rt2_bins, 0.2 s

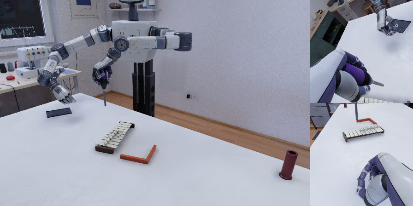R 501 -192 101, -49 34 -80, 58 82 -1, 0, tips 18 40 106, 19 52 108, 7 45 63, -10 43 56, -22 42 51. L 570 70 280, 0 1 -100, -46 89 1, 27, tips 14 -23 124, 23 -65 125, 6 -65 125, -10 -44 56, -22 -42 51. Base. Camera 1510 713 617, -87 -33 -38, -36 93 1

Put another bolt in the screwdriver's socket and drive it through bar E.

0 128 137 132 136 137 103 255 128 128 128 128 128 128 128 128 128 128 128 128 128 128 128 123 122 132 128 128 128 224 128 128 128 128 128 128 128 128 128 128 128 128 128 128 128 128 128 128
